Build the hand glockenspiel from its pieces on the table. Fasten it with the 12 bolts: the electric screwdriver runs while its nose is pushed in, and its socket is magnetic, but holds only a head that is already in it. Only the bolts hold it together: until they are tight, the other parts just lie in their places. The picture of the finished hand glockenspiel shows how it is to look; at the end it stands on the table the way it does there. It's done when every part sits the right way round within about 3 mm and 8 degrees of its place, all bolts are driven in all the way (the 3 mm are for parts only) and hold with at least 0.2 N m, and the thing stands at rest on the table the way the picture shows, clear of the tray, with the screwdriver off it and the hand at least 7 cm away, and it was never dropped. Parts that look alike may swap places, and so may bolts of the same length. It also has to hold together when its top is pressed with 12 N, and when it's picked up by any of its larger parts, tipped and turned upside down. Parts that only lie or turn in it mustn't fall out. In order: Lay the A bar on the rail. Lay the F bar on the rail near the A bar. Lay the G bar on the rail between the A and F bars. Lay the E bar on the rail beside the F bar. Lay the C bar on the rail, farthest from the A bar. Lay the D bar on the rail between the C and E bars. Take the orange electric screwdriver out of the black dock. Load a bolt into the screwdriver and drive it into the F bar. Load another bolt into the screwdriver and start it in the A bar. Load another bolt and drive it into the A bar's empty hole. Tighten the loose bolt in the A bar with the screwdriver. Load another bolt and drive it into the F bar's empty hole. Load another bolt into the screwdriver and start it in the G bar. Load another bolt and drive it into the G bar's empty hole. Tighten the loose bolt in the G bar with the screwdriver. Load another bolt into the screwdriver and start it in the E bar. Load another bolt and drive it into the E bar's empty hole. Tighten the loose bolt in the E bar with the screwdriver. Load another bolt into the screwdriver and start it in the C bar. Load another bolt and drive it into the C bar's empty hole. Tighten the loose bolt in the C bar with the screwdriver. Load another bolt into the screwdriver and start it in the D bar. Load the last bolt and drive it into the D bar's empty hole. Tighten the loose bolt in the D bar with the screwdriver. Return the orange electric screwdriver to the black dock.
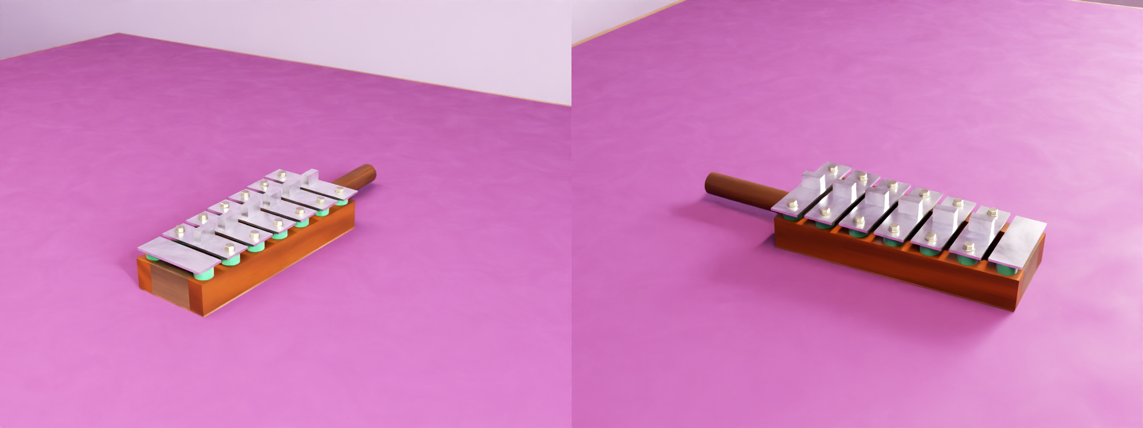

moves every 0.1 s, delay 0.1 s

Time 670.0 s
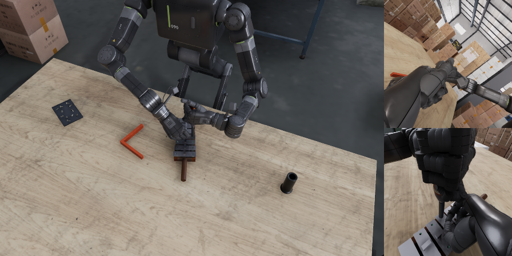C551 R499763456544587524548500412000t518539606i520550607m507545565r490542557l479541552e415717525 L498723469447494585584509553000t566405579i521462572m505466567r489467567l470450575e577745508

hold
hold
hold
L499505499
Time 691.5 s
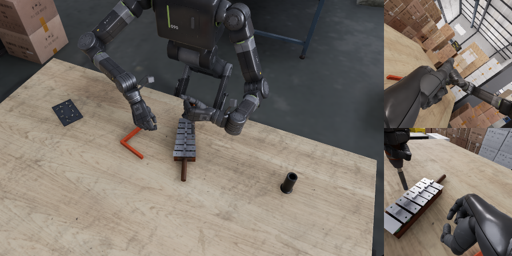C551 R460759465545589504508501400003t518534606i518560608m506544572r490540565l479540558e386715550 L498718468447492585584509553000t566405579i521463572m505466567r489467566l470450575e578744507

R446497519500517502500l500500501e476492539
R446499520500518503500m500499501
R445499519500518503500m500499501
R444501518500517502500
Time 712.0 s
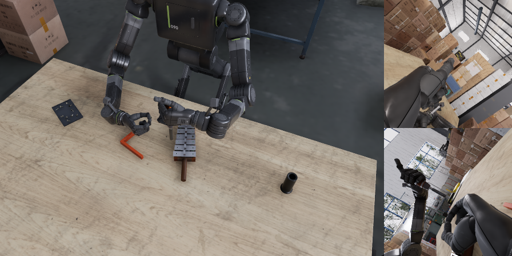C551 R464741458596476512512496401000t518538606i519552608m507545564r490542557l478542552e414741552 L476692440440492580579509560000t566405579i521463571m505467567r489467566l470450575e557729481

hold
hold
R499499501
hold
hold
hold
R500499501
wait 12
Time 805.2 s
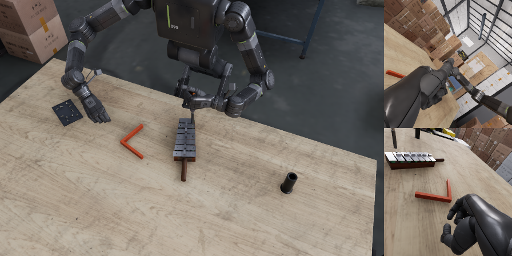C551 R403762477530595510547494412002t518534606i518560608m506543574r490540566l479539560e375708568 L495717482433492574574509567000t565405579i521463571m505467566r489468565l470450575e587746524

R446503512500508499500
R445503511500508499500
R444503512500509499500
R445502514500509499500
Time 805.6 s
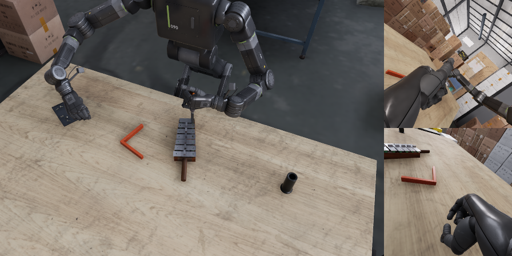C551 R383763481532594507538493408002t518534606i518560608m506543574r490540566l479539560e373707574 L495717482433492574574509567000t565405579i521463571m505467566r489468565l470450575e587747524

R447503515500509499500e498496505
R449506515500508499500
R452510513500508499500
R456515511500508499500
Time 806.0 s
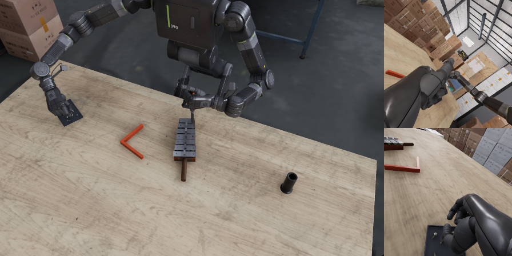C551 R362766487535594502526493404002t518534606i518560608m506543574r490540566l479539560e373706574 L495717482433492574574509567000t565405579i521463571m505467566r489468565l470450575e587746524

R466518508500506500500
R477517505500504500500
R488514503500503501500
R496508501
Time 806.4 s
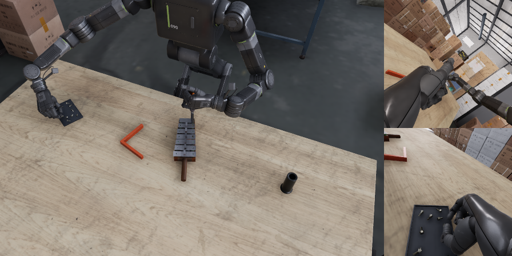C551 R351773490536593500519492402002t518534606i518560608m506543574r490540566l479539560e376709567 L495717482433492574574509567000t565405579i521463571m505467566r489468565l470450575e587746524

hold
R501500500
hold
hold
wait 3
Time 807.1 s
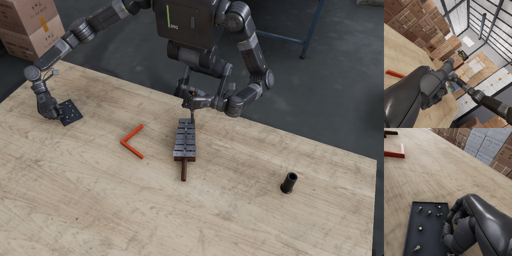C551 R351774490535594500519492402002t518534606i518560608m506543574r490540566l479539560e376709567 L495717482433492574574509567000t565405579i521463571m505467566r489468565l470450575e587746524

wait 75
R501499501
R502500501
R502502501
R502504501
R501505501
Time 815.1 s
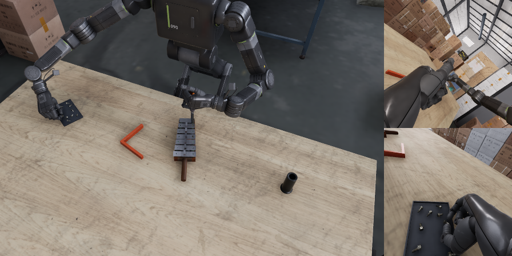C551 R351775490535594500519492402002t518534606i518560608m506543574r490540566l479539560e376710567 L495717482433492574574509567000t565405579i521463571m505467566r489468565l470450575e587746524

R501504501
hold
hold
Rt500502500i501496500
Rt500504500i501495500
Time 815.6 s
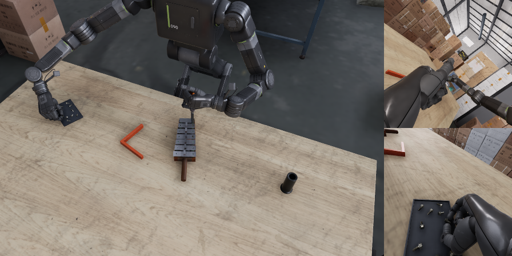C551 R351776490535594500519492402001t518535606i518560608m506543574r490540566l479539560e377710567 L495717482433492574574509567000t565405579i521463571m505467566r489468565l470450575e587746524

R501500500i501495500
Ri500495500
Rt500498500i500499499
Rt500501499i500496498m500500498r500501498l500500498
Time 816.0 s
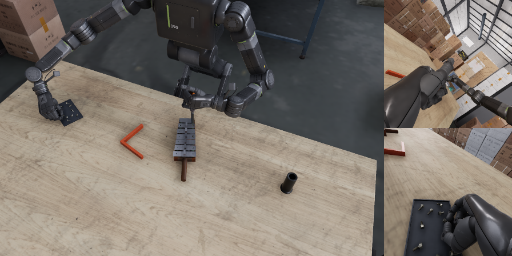C551 R351776490535594500519493402000t518538606i519554608m506543574r490540566l479539560e377710567 L495717482433492574574509567000t565405579i521463571m505467566r489468565l470450575e587746524

Rt500502499i501496498m501500497r500500497
Rm501500497l501500497
Rt500503499m500500497r500500497
Ri500497498m500500497r500500497l501501498
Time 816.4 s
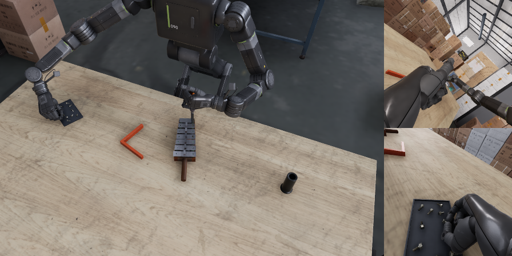C551 R351776490535594500519492402000t518538605i520552608m507543570r490540563l479539557e377710567 L495717482433492574574509567000t565405579i521463571m505467566r489468565l470450575e587746524

Rm500500497l500500498
R500498501m500500497r500500497l500500498
R500496501m500500497l500500498
R501493501r500501498l500501498
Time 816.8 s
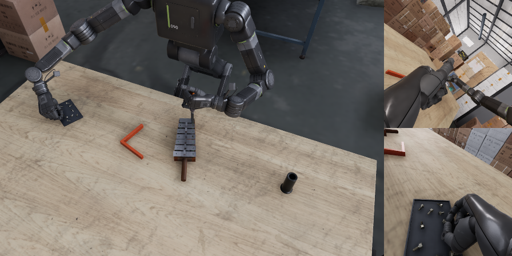C551 R351776490535594500519493402000t518538606i519552608m507543567r490540560l479540555e376710567 L495717482433492574574509567000t565405579i521463571m505467566r489468565l470450575e587746524

R501491500m500501498
R501492500r500501499l500501499
R500494500r500501499l500501499
hold
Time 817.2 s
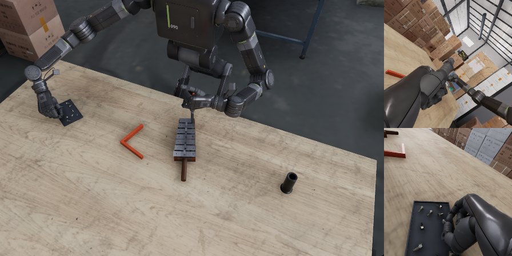C551 R351774490535594500519493402000t518538606i519552608m507544565r490541558l478541553e376709569 L495717482433492574574509567000t565405579i521463571m505467566r489468565l470450575e587746524

Rr500501499
hold
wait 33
R501498500 L501498500
R503495499499500499500 L500494497
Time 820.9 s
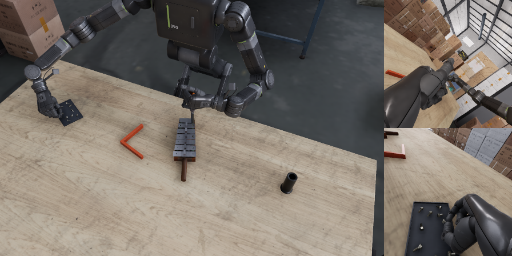C551 R351773490535594500519492402000t518538606i519552608m507544564r490542557l478541552e376709569 L495717482433492574574509567000t565405579i521463571m505467566r489468565l470450575e587746524

R505490499499500498500 L498488493
R512483498499502495500 L495480486499501500500
R519476495499504492500e493493518 L492472480499502500500
R527472493497505488500t501504499 L490465474500502500500
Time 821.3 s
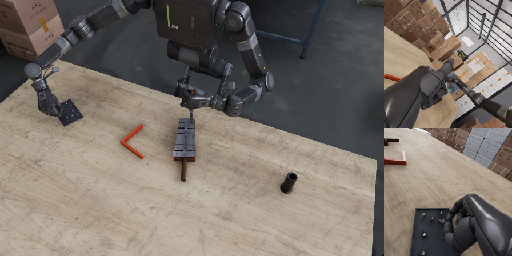C551 R356767489541591497516490402000t518538606i519552608m507544564r490542557l478541552e374708573 L493710477435492575575509566000t565405579i521463571m505467566r489468565l470450575e585745516

R534471491496507484500 L488461469500502500500
R538471489496508482500 L486465464499502500500
R540471488496508482500 L484472460499502501500
R541472488496507482500t500503498 L481481455500502501500
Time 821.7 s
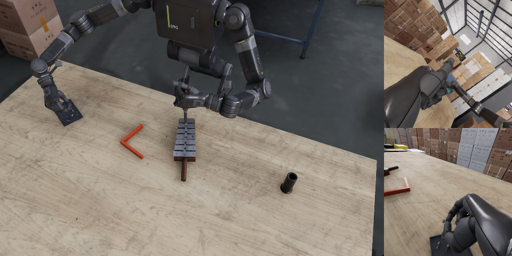C551 R371755484560579487503482402000t518539606i519553608m507544564r490542557l478541552e373708582 L487697463437492577577510563000t565405579i521463571m505467566r489468565l470450575e576739498

R540473490496507482500e500501516 L478487454500502500500
R541473491496508481500 L478491457499502500500
R541475492496508481500 L481493464
R544479492495508481500 L487494474499501500500
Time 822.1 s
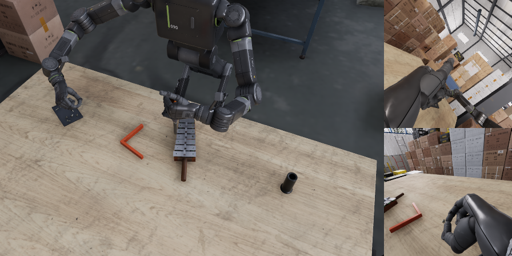C551 R388744479576561476487478403000t518539606i519552608m507544564r490542557l478541552e373709588 L478693445440491580579511561000t565405579i521463571m505467566r489468565l470450575e562732484

R546483491495508482500 L493494483
R548489490496508482500 L497496492
R551495488496508482500e519534503 L500498497
R551500487496508482500
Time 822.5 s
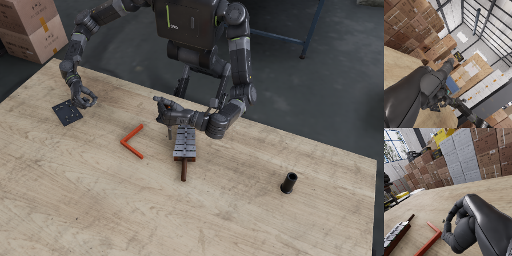C551 R407739474585538464471478407000t518539606i519552608m507544564r490542557l478541552e377717591 L475692440441491580579511560000t565405579i521463571m505467566r489468565l470450575e558728480

R551502486496508481500
R550502486496508482500e535543495
R550502486495508482500
R551503486495508482500
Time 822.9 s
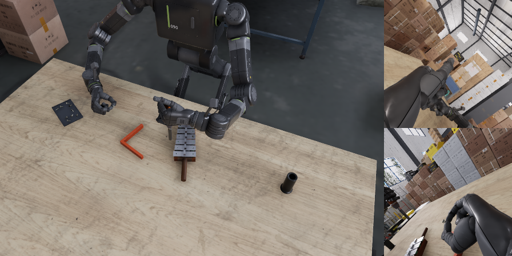C551 R427739468587513453455482412000t518539606i519552608m507544564r490542557l478541552e391735589 L476692440440491580579511560000t565405579i521463571m505467566r489468565l470450575e558728480

R552503485496508482500
R551504485496508482500
R551503486496508482500
R548504488496508483500e576530492
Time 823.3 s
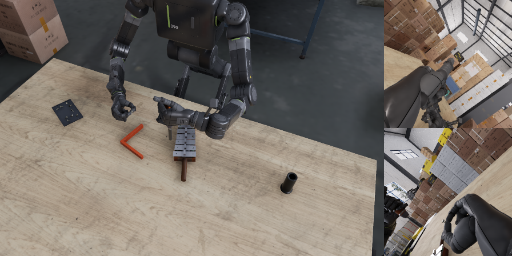C551 R448740461582488443442491419000t518539606i519552608m507544564r490542557l478541552e417751585 L476692440440491580579511560000t565405579i521463571m505467566r489468565l470450575e558728480

R544503490497507485500
R532503493498505489500
R520501497498503493500
R509500499499502496500
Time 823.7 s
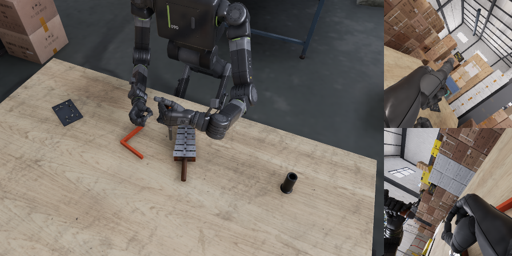C551 R461740457574473438435498424000t518539606i519552608m507544564r490542557l478541552e441757583 L476692440440491580579511560000t565405579i521463571m505467566r489468565l470450575e558728480

R503499501
hold
hold
hold
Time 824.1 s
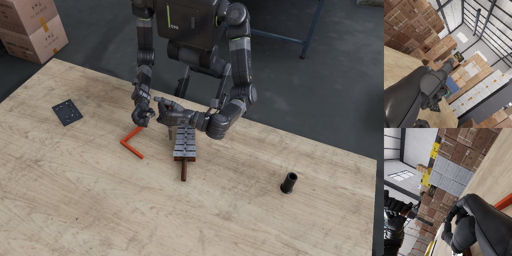C551 R462740457573472438435499424000t518539606i519552608m507544564r490542557l478541552e443757583 L476692440440491580579511560000t565405579i521463571m505467566r489468565l470450575e558728480

hold
hold
hold
hold
hold
R500499501
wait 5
Ri500497499
hold
hold
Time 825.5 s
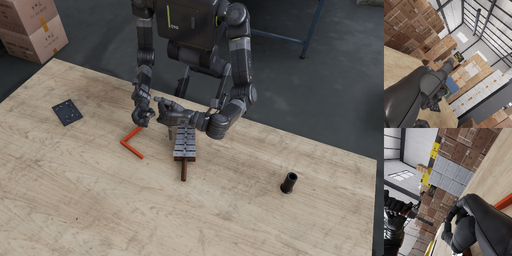C551 R462741457573472438435499424000t518539606i519552608m507544564r490542557l478541552e443757583 L476692440440491580579511560000t565405579i521463571m505467566r489468565l470450575e558728480

hold
hold
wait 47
L498497504
L497496508500501500500
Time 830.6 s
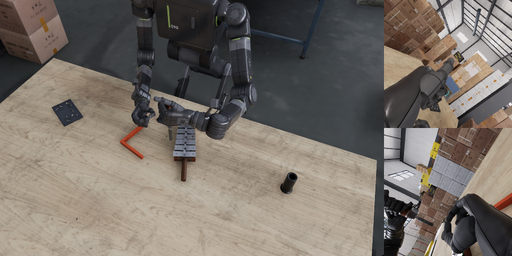C551 R462741457573472438435499424000t518539606i519552608m507544564r490542557l478541552e443757583 L476692440440491580579511560000t565405579i521463571m505467566r489468565l470450575e558728480

L491495516500503500500
L485494525500504500500
L478494535499505500500
L474496542499507500500
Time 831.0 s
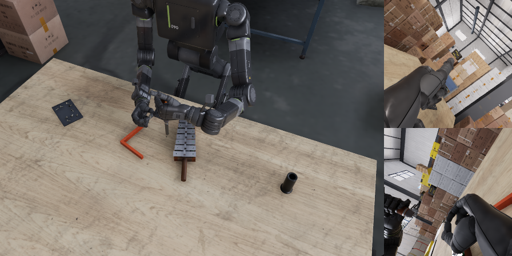C551 R462741457573472438435499424000t518539606i519552608m507544564r490542557l478541552e443757583 L471690449445491583582511556000t565405579i521463571m505467566r489468565l470450575e557731482

L471497544500507500500
L470499543500507500500e489508507
L473501538500506500500
L479503531500505500500
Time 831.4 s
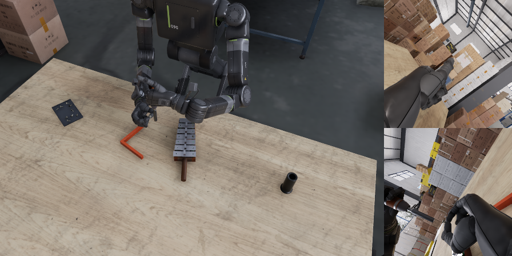C551 R462741457573472438435499424000t518539606i519552608m507544564r490542557l478541552e443757583 L460690466453490588587511548000t565405579i521463571m505467566r489468565l470450575e552735485

L486505522
L492506513499502500500
L498506505
L500504501
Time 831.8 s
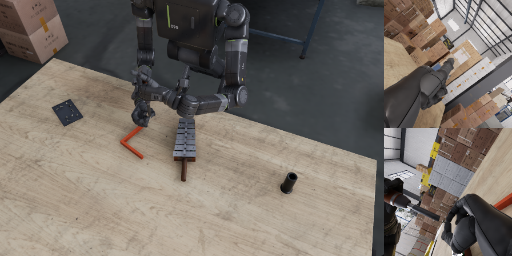C551 R462740457573472438435499424000t518539606i519552608m507544564r490542557l478541552e443757583 L456693472456490589589511545000t565405579i521463571m505467566r489468565l470450575e550737488

hold
hold
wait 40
R500498500500501500500
R500497499501503500500
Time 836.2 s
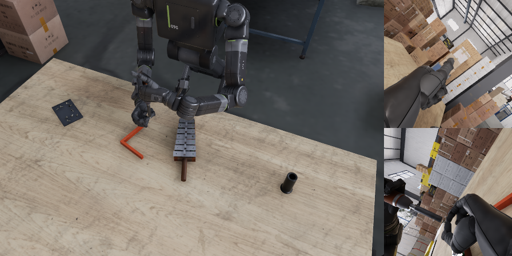C551 R462740457573472437435499424000t518539606i519552608m507544564r490542557l478541552e443757583 L456694472456490589589511545000t565405579i521463571m505467566r489468565l470450575e550737488

R500497499501504500500
hold
R500499501
R500498501
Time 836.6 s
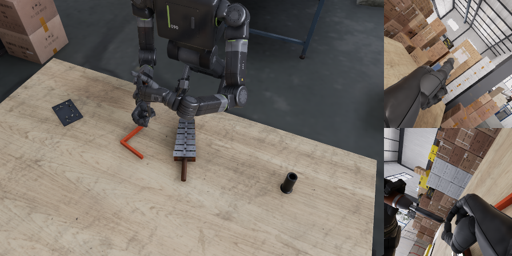C551 R462740456571473435432499427000t518539606i519552608m507544564r490542557l478541552e445758583 L456694472456490589589511545000t565405579i521463571m505467566r489468565l470450575e550737488

R500497501499503499500
R501497501499506500500
R502497501500509500500
R502498502500510500500t501504498
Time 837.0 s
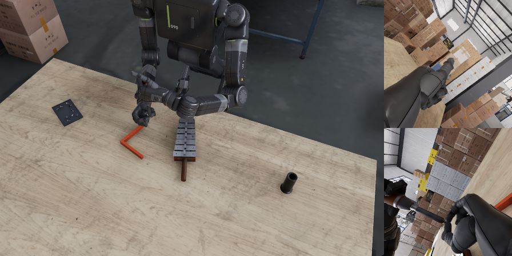C551 R462739456566473430427499432000t518539606i519552608m507544564r490542557l478541552e453758584 L456694472456490589589511545000t565405579i521463571m505467566r489468565l470450575e550737488

R501498501500503500500 Lr500499496
R499498500500493500500
R498498499500486500500
R497499500500484499500 Li501500497m500498496
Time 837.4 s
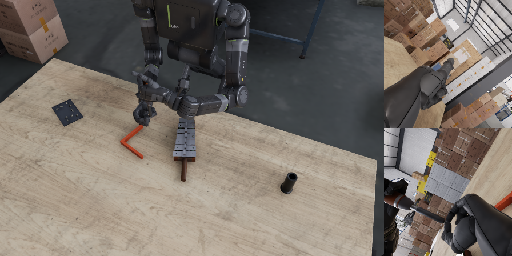C551 R462739456569472433430499428000t518539606i519552608m507544564r490542557l478541552e448758583 L456693472456490589589511545000t565405579i521463570m505467566r489469564l470450575e550737488

R498499500500486500500
R499499500500490500500
R500498500500498500500 L501499501500500500500
R501498501500507500500 Li500500497
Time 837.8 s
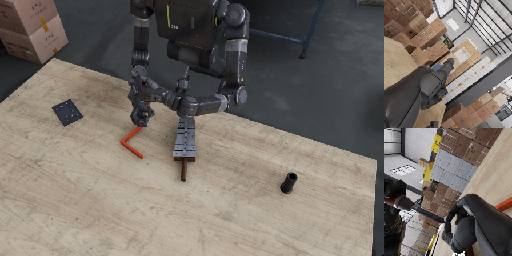C551 R462739456577472443441500419000t518539606i519552608m507544564r490542557l478541552e436756581 L456694472456491589589511545000t565405579i522463570m505467565r489469564l470450575e550737488

R502499502500512500500
R502500503500513501500
R500499502 Lm500498496
R499498501500500500500
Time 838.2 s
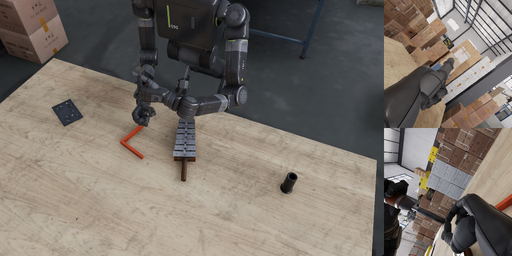C551 R462739457568473432430499429000t518539606i519552608m507544564r490542557l478541552e449758584 L456694472456490589589511545000t565405579i522464570m505468565r489469564l470450575e550737488

R498499500500496500500
R499501500
R500502501
R500503501500499500500e495500500
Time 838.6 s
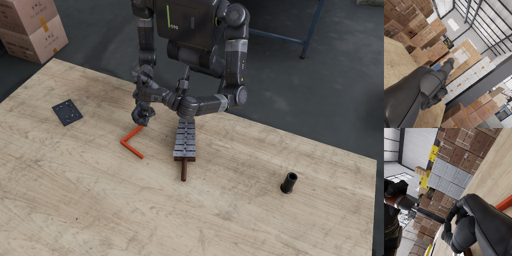C551 R462739456571473435432499427000t518539606i519552608m507544564r490542557l478541552e446758583 L456694472456490589589511545000t565405579i522464570m505468565r489469564l470450575e550737488

R500504501500498500500
R500504500500498500500
R500505501500498499500
R500503501500498499500i501497499
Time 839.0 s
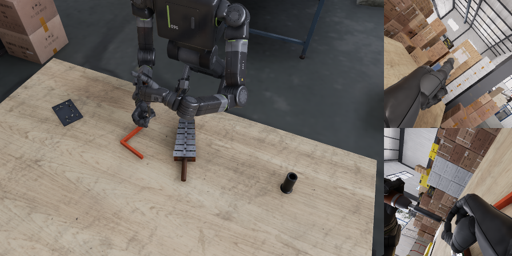C551 R462741456572472437434500425000t518540605i519552608m507544564r490542557l478541552e444758583 L456694472456490589589511545000t565405579i522464570m505468565r489469564l470450575e550737488

R500502501t500502499i501496498
R500501501 Li500500497
Rt499502499
R500498501
